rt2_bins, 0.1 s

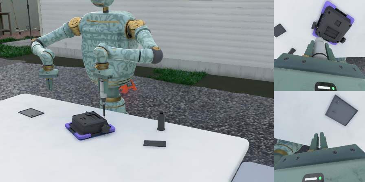R 351 -242 163, 0 0 -100, 50 -86 0, 7. L 448 253 244, 1 -1 -100, -25 -97 0, 34. Base. Camera 1791 1244 742, -83 -48 -29, -50 87 -1

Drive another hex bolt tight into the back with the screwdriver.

0 128 128 128 128 128 128 235 128 128 128 128 128 128 255 128 128 128
